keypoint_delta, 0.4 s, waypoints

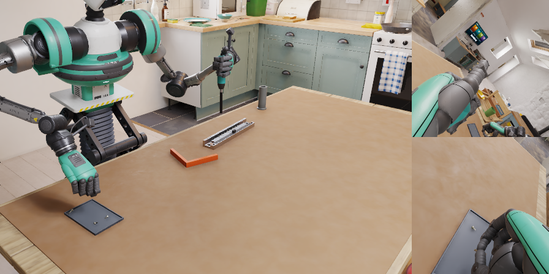R -327 600 934, -4 100 8, 78 8 -63, 0, tips 17 40 106, 19 52 108, 7 45 63, -10 43 56, -22 42 51. L 12 316 1377, -81 -2 -59, -59 2 81, 0, tips 65 -96 79, 21 -46 81, 5 -43 81, -11 -37 78, -29 -51 78. Base. Camera 658, 0 41 91, 100 -1 0

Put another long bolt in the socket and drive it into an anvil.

R550490550495502461505498459t503515490i504484487m500499501r499499500l501499501 L497409464505502492507502492t500500500i500499498m500500496r500499496l500500499 B500500500
